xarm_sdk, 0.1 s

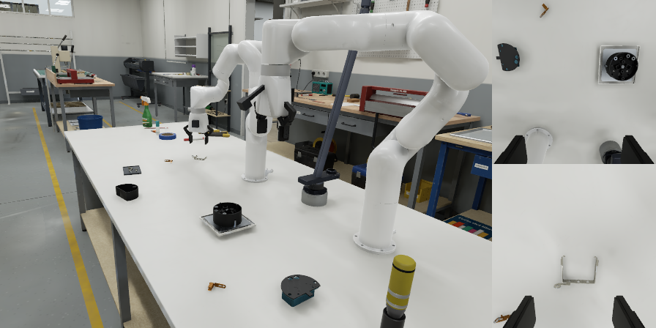R 157 -729 862, -2 -2 -100, -73 69 0, 76. L 354 168 1106, 0 0 -100, 0 -100 0, 89. Camera 909 894 1305, -52 -80 -30, -84 54 3
right.set_servo_cartesian([156.8, -728.9, 862.2, -179.9, -1.4, -133.5])
right.set_gripper_position(726)
left.set_servo_cartesian([353.5, 168.3, 1106.2, -179.8, 0.2, 0.0])
left.set_gripper_position(850)

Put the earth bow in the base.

right.set_servo_cartesian([144.8, -730.7, 859.2, -180.0, -1.5, -135.4])
left.set_servo_cartesian([353.6, 168.2, 1106.2, -179.8, 0.2, 0.0])
